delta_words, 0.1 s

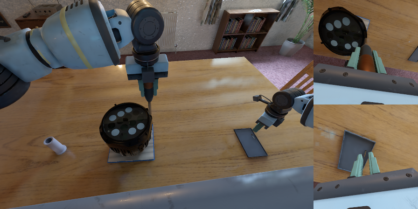R 489 566 340, 0 100 -1, 78 0 63, 16. L -26 308 324, 0 100 2, 99 0 12, 30. Base. Camera 629, 0 75 66, 100 0 0

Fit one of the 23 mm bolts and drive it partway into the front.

R right 0 L down 4 away 1 tipaway 0 close 29
